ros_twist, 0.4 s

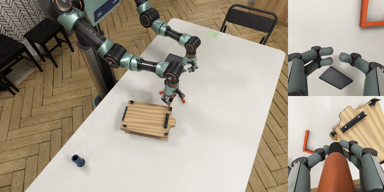R 624 -184 210, -1 1 -100, -28 -96 -1, 18, tips 0 -20 145, 12 15 146, -12 16 146. L 594 136 102, 0 0 -100, -75 -67 0, 11, tips 0 15 130, 12 -13 131, -12 -13 131. Base. Camera 835 -714 1088, -33 45 -83, 85 52 -5

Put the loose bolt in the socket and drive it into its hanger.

right_twist: {linear: {x: 0.000, y: 0.000, z: -0.007}, angular: {x: 0.00, y: 0.00, z: 0.00}}
right_gripper: {position: 0.004}
right_thumb: {thumb_x: 0.000, thumb_y: 0.000, thumb_z: 0.000}
right_index: {index_x: 0.000, index_y: 0.000, index_z: 0.000}
right_middle: {middle_x: 0.000, middle_y: 0.000, middle_z: 0.000}
left_twist: {linear: {x: 0.000, y: 0.000, z: 0.000}, angular: {x: 0.00, y: 0.00, z: 0.00}}
left_gripper: {position: 0.010}
left_thumb: {thumb_x: 0.000, thumb_y: 0.000, thumb_z: 0.000}
left_index: {index_x: 0.000, index_y: 0.000, index_z: 0.000}
left_middle: {middle_x: 0.000, middle_y: 0.000, middle_z: 0.000}
cmd_vel: {linear: {x: 0.000, y: 0.000}, angular: {z: 0.000}}
